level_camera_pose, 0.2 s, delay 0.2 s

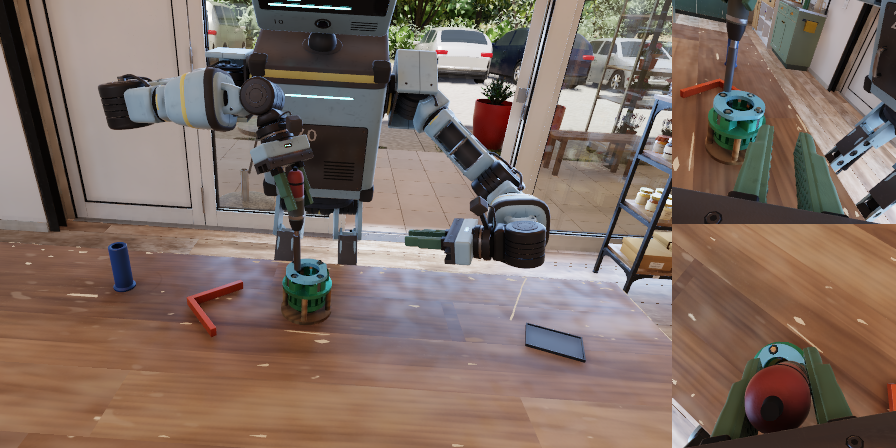R -53 336 781, 37 87 -34, -67 0 -74, 32. L 178 405 784, -89 20 40, 40 -3 91, 18. Base. Camera 609, 2 44 90, 100 -5 0
R487584445537587466433500426032 L545601446411520540540497591018 B500500500

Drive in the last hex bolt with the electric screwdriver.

R496582456537587467433501426001
